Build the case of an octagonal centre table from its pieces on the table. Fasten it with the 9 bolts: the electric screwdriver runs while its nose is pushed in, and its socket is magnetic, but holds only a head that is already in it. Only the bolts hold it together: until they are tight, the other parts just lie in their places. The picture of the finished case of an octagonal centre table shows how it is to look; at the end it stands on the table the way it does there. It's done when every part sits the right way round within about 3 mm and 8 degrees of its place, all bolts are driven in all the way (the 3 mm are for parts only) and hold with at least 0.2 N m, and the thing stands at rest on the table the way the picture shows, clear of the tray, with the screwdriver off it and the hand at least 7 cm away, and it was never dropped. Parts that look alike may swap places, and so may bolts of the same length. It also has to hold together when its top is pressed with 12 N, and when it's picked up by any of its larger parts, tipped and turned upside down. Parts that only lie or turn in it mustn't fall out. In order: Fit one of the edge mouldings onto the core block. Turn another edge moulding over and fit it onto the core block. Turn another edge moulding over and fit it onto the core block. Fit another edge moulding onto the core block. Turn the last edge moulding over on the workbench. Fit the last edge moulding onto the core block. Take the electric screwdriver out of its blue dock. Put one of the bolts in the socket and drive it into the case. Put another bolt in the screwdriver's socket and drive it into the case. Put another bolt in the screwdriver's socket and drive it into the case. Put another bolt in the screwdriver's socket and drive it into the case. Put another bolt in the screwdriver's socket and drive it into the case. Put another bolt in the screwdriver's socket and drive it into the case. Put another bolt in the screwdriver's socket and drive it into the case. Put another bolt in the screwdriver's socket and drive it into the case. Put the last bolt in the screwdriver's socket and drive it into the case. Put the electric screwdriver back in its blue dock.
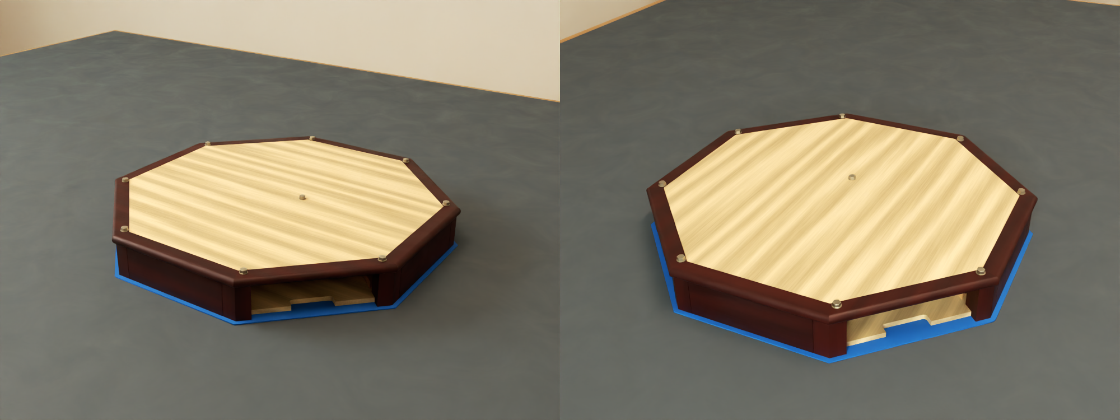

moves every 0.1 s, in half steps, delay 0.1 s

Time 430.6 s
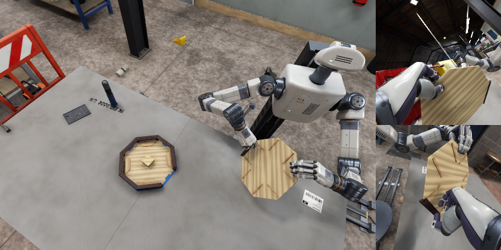C557 R585719361521597511555497416009t517530606i518564608m506544574r490540566l479539560e538726434 L615689321424556532551583478000t519458623i521444626m506448624r488452620l473449609e719731335

L508484505493474474500t501465480
L544502510493472471500e568476487
L563512513493472471500t500465480
L569518514494474472500
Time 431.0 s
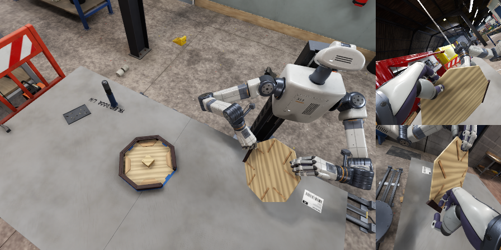C557 R585719361521597510555497416009t517530606i518564608m506544574r490540566l479539560e538726434 L618688321431571517569571484000t518458623i521444626m506448624r488452620l473449609e724722331

L564518516494476477500
L552516512496482481500i497528484
R500500500 L533510508497488486500
L515506503
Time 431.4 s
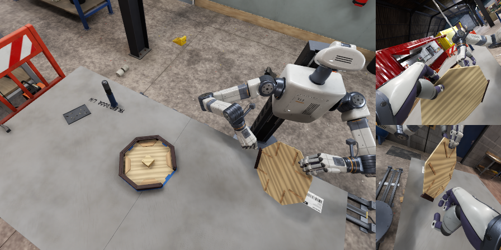C557 R585719361521597510555497416009t517530606i518564608m506544574r490540566l479539560e538726434 L629692323442581505581559493000t518458623i522444626m506448624r488452620l473449609e739718331

Lt499465480
hold
hold
hold
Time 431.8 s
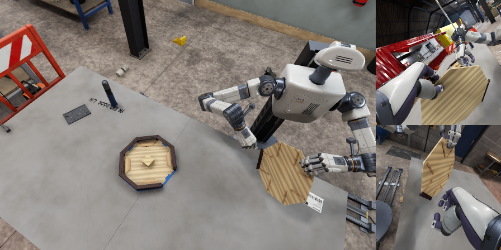C557 R585719361521597510555497416009t517530606i518564608m506544574r490540566l479539560e538726434 L631693323443582504582557494000t518458623i522444626m506448624r488452620l473449609e741717331

hold
hold
Lt498465480
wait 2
Lr500503499
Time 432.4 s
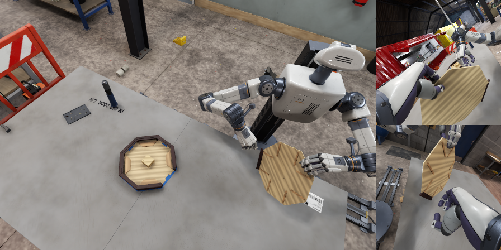C557 R585719361521597510555497416009t517530606i518564608m506544574r490540566l479539560e538726434 L631693323443582504582557494000t518458623i522444626m506448624r488452620l473449609e741717331

hold
hold
Lt498465480i497528484r501504498
Lr501505498
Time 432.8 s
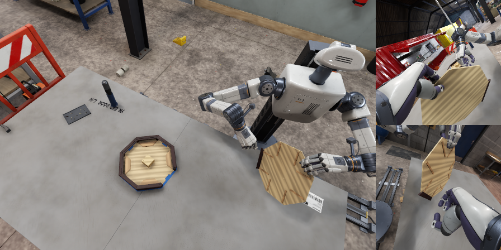C557 R585719361521597510555497416009t517530606i518564608m506544574r490540566l479539560e538726434 L631693323443582504582557494000t518458623i522444626m506448624r488451620l473449609e741717331

Lr501504498
Lt497466481i497529484
hold
hold
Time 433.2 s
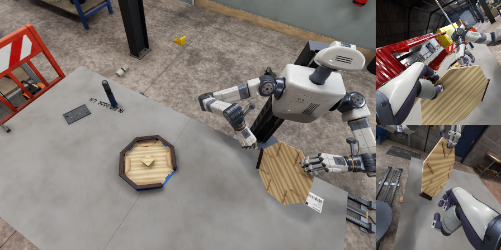C557 R585719361521597510555497416009t517530606i518564608m506544574r490540566l479539560e538726434 L631693323443582504582557494000t518458623i521445626m506448624r489452620l473449609e741717331

Lt497465480
hold
hold
hold
hold
hold
hold
hold
hold
hold
hold
hold
hold
hold
Lt496465480
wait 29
Lm499513493
hold
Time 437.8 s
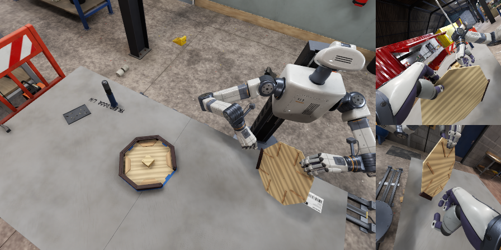C557 R585719361521597510555497416009t517530606i518564608m506544574r490540566l479539560e538726434 L631693323443582504582557494000t517458623i521445626m506448624r489452620l473449609e741717331

Lm500510495
Lm502504498
hold
Lm502507496
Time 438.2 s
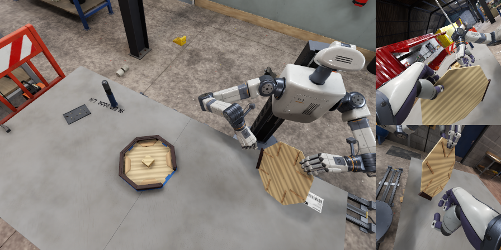C557 R585719361521597510555497416009t517530606i518564608m506544574r490540566l479539560e538726434 L631693323443582504582557494000t517458623i521445626m503448625r488451621l473449609e741717331

Lm502508495
Lm501509495
Lm501510494
Lm501509495
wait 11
Lt496465480
hold
hold
Li497529483
hold
R500494500 L502494501
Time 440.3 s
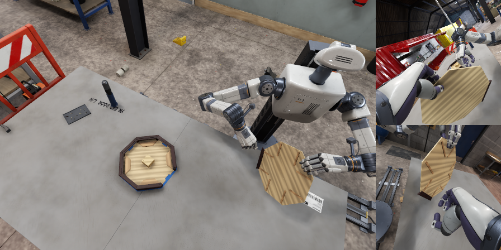C557 R585719361521597510555497416009t517530606i518564608m506544574r490540566l479539560e538726434 L631693323443582504582557494000t517458623i521445626m503448625r488450621l473449609e741717331

R500486500e499484502 L502484501e503484499
R500472500e499470502 L502470501
R500460500e501456503 L499458502e502458501
R502450501e502448501 L499448502e500450500
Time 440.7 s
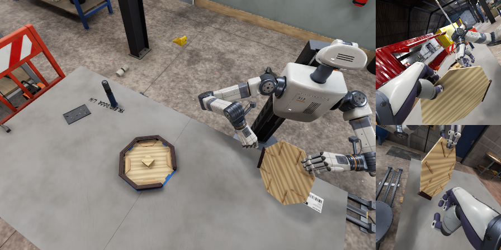C557 R585715360521597510555497416009t517530606i518564608m506544574r490540566l479539560e537723434 L631689323443582504582557494000t517458623i521445626m503448625r488450621l473449609e741714331

R500440500e502438501 L500438500e500440500
R500432500e502432501 L500432500e502432501
R500428500e503426502 L502428501e502428504
R500422500e506422502 L500422500e501422506
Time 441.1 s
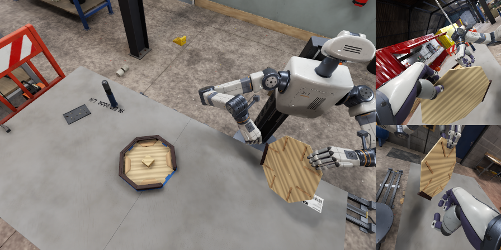C557 R585703361521597510555497416009t517530606i518564608m506544574r490540566l479539560e537711434 L630676323443582504582557494000t517458623i521445626m503448625r488450621l473449609e741702330

R500422500e511422505 L500422500e500422507
R500424500e514422507 L500424500e498424511
R500428500e519426508 L502428501e498428513
R500436500e522434507 L502434501e499434516
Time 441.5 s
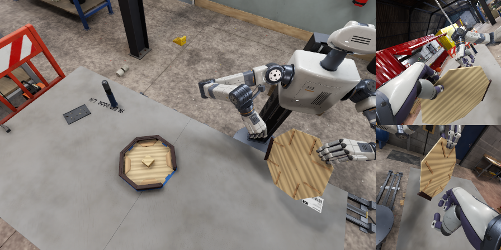C557 R585687361521597510555497416009t517530606i518564608m506544574r490540566l479539560e535696433 L631661323443582504582557494000t517458623i521445626m503448625r488450621l473449609e741687329

R500442500e525440509 L500442500e499440516
R500454500e527452510 L500454500e498452518
R501464498e528462509 L500464500e498462518
R501478498e526476508 L500478500e498476518
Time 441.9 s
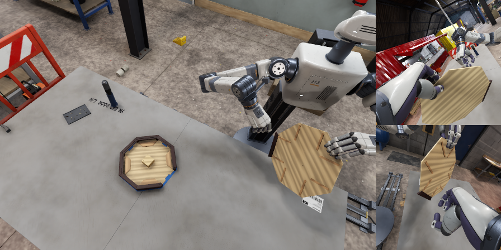C557 R584677361522597510554497416009t517530606i518564608m506544574r490540566l479539560e534685433 L631650323443582504582557494000t517458623i521445626m503448625r488450621l473449609e742676329

Re523488508 L500490500m502510495e498490518
Re519496508
Le499500509
Lm500511494
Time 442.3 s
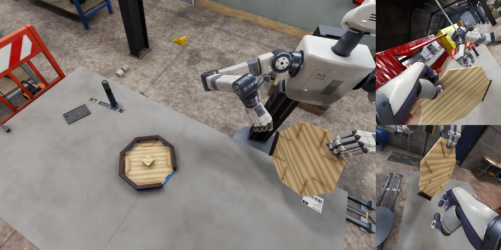C557 R585675360522597510555497416009t517530606i518564608m506544574r490540566l479539560e537682434 L631648323443582504582557494000t517458623i521445626m505448625r488450621l473449609e742673330

hold
R500498500
hold
hold
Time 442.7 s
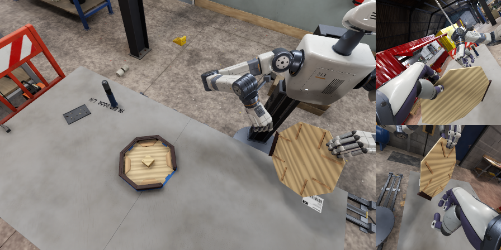C557 R585675360521597511555497416009t517530606i518564608m506544574r490540566l479539560e537682434 L631649323443582504582557494000t517458623i521445626m505448625r488450621l473449609e741673331

hold
hold
B499495496
B496484488
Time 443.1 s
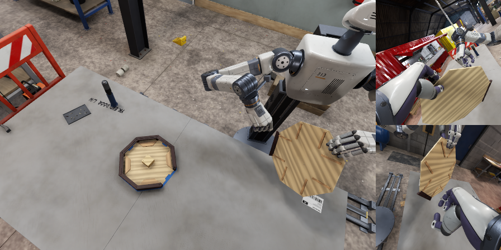C557 R585675361521597510555497416009t517530606i518564608m506544574r490540566l479539560e537682434 L630649323443582504582557494000t517458623i521445626m505448625r488450621l473449609e741673331

B492471478
B489458469
B488447461
B489442457
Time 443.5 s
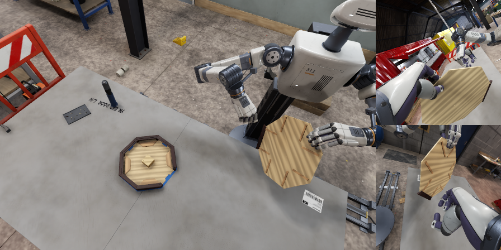C557 R567675374522597509548497413009t517530606i518564608m506544574r490540566l479539560e527681448 L610649333443582508581557488000t517458623i521445626m505448625r488450621l473449609e725673332

B489439455
B491442457
B495448462
B498459470
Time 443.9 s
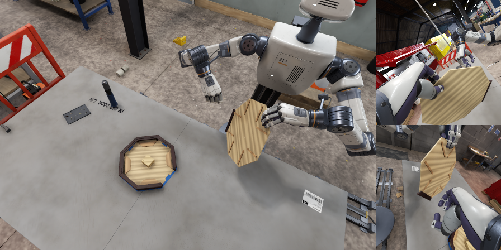C557 R535675400523597506537497407009t517530606i518564608m506544574r490540566l479539560e506682478 L572649354445582515579557478000t517458623i521445626m505448625r488450621l473449609e687673338

B498470478
B499484488
hold
hold
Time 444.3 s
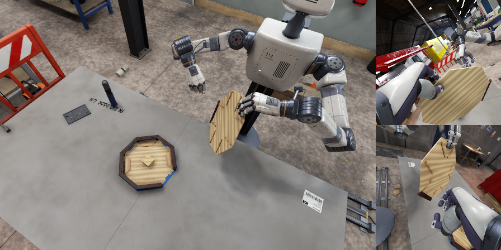C557 R521675411524597504531496405009t517530606i518564608m506544574r490540566l479539560e496682494 L556649363446582518578557473000t517458623i521445626m505448625r488450621l473449609e666673342

hold
hold
hold
hold
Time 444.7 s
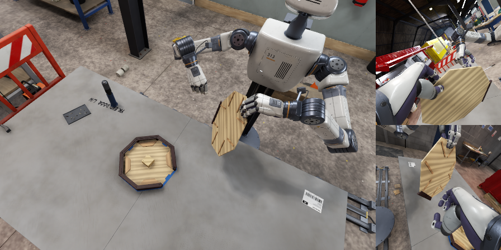C557 R523675410523597505532497405009t517530606i518564608m506544574r490540566l479539560e496681493 L558649362446582518578557473000t517458623i521445626m505448625r488450621l473449609e667673341

hold
hold
hold
hold
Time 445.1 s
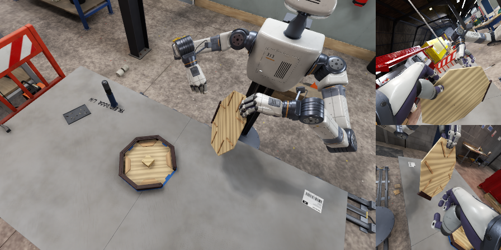C557 R523675410523597505532497405009t517530606i518564608m506544574r490540566l479539560e496681494 L558649362446582519578557473000t517458623i521445626m505448625r488450621l473449609e667673341

hold
hold
Lr501506497
hold
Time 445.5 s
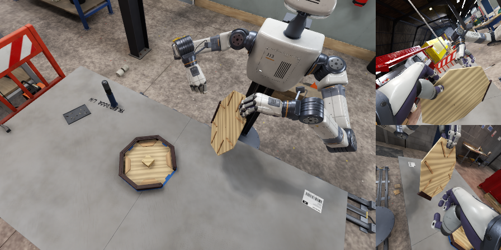C557 R523675410523597505532497405009t517530606i518564608m506544574r490540566l479539560e496681494 L558649362446582518578557473000t517458623i521445626m505448625r488450621l473449609e667673341

Lt497465480
Lr500505497
hold
hold
Lr501506497
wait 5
Lm500511493
hold
hold
Lm501510494
